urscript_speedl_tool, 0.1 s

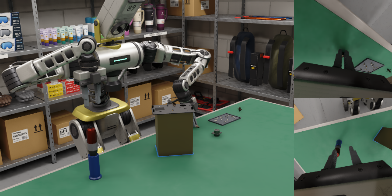R -215 388 1228, 0 100 0, 75 0 66, 38. L 208 642 1608, 31 95 3, 51 -19 84, 8. Base. Camera 1420, -1 30 95, 100 4 0

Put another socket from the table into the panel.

speedl(in_tool([0.000, 0.000, 0.000, 0.00, 0.00, 0.00]), a=5) # right
rq_move(167) # right
speedl(in_tool([-0.009, -0.005, -0.020, 0.00, 0.00, 0.00]), a=5) # left
rq_move(254) # left
set_base([0.000, 0.000, 0.00])
